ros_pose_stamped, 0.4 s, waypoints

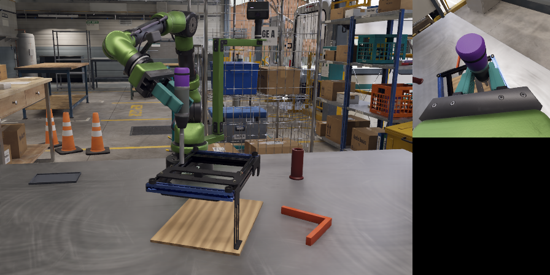R 290 -383 306, 80 13 -58, 14 -99 -2, 34. Camera 859 -1052 431, -58 78 -22, 80 60 0
pose: {position: {x: 0.2902, y: -0.3830, z: 0.3063}, orientation: {x: -0.888, y: -0.059, z: -0.454, w: 0.041}}
gripper: {position: 0.0339}

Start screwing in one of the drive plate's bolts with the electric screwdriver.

pose: {position: {x: 0.2418, y: -0.3858, z: 0.3045}, orientation: {x: -0.886, y: -0.023, z: -0.463, w: 0.018}}
gripper: {position: 0.0000}
